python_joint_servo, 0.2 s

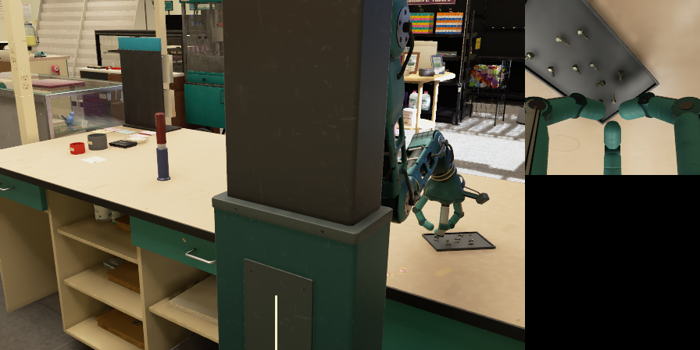R joints -4 16 93 -19 -75 -143, 529 6 26, 2 9 -100, -84 53 3, 17, tips 0 -17 136, 15 8 137, -14 8 137. Torso joints 653. Base. Camera -713 -377 543, 77 57 -28, 60 -80 -1
arm.servo_j([-0.062, 0.276, 1.617, -0.330, -1.305, -2.494])
arm.gripper.move(0.017)
arm.move_thumb(0.000, -0.017, 0.136)
arm.move_index(0.015, 0.008, 0.137)
arm.move_middle(-0.014, 0.008, 0.137)
torso.move(0.653)
base.move(0.000, 0.000, 0.000)

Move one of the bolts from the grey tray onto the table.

arm.servo_j([-0.060, 0.273, 1.543, -0.326, -1.238, -2.493])
arm.gripper.move(0.016)
arm.move_middle(-0.015, 0.008, 0.137)
